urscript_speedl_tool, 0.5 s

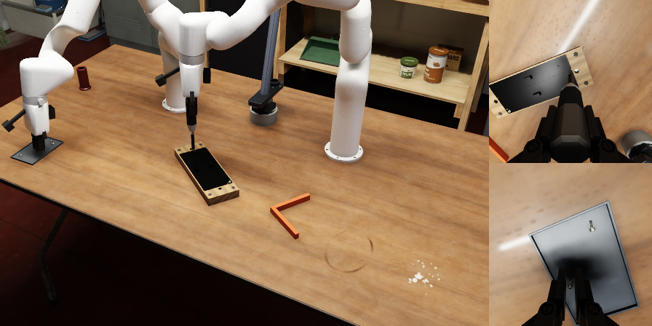R -679 1005 1514, -12 99 -10, -66 0 75, 10. L -163 846 1482, -6 100 0, -8 0 100, 30. Camera 1049, 0 58 81, 100 0 0

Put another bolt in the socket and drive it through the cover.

speedl(in_tool([0.000, 0.000, 0.000, 0.00, 0.00, 0.00]), a=5) # right
rq_move(226) # right
speedl(in_tool([0.000, -0.001, 0.004, 0.00, 0.00, 0.00]), a=5) # left
rq_move(255) # left
